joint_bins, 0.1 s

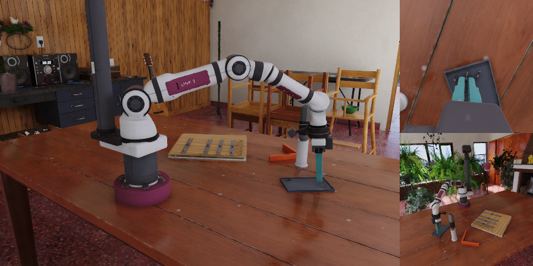R joints 44 67 53 -21 64 11, 398 -406 25, 4 -10 -99, -95 -32 0, 6. Camera -596 -710 457, 75 60 -28, 63 -78 -1

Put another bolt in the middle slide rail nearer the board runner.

125 126 126 128 141 132 1
